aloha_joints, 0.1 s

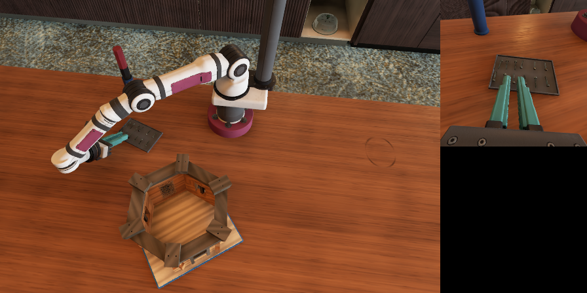R joints 52 81 42 -77 134 -77, 153 -368 44, -77 28 -57, 34 94 0, 11. Camera 707 46 936, -53 -6 -85, -12 99 0
[0.909, 1.406, 0.739, -1.339, 2.340, -1.352, 0.14]

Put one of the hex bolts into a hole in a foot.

[0.909, 1.372, 0.835, -1.275, 2.234, -1.266, 0.14]
